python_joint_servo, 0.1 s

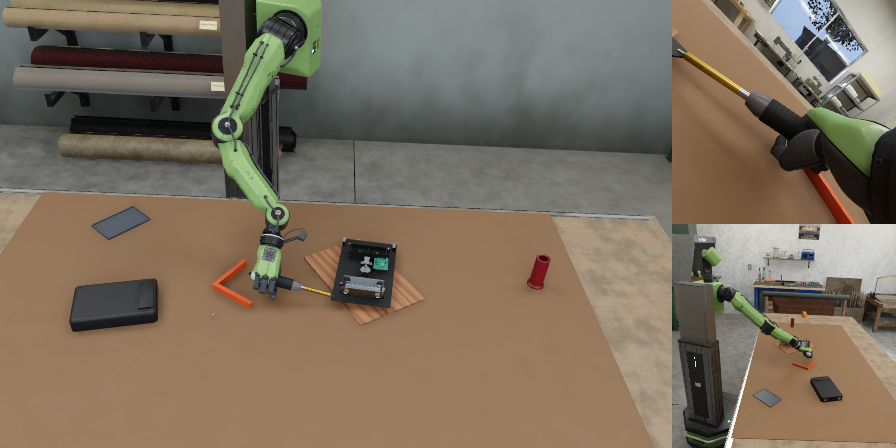R joints -20 58 65 -47 91, 265 -735 765, -8 -32 -94, 29 -91 28, 0, tips 35 64 103, 20 38 67, 6 37 67, -9 35 60. Torso joints 719. Base. Camera 792 -1859 1953, -23 77 -60, 95 32 4
arm.servo_j([-0.352, 1.005, 1.132, -0.823, 1.581])
arm.gripper.move(0.000)
arm.move_thumb(0.035, 0.064, 0.103)
arm.move_index(0.020, 0.038, 0.067)
arm.move_middle(0.006, 0.037, 0.067)
arm.move_ring(-0.009, 0.035, 0.060)
torso.move(0.719)
base.move(0.000, 0.000, 0.000)

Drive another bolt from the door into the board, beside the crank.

arm.servo_j([-0.374, 1.017, 1.146, -0.819, 1.612])
arm.move_thumb(0.034, 0.065, 0.102)
arm.move_index(0.020, 0.045, 0.058)
arm.move_middle(0.006, 0.047, 0.059)
arm.move_ring(-0.010, 0.044, 0.053)
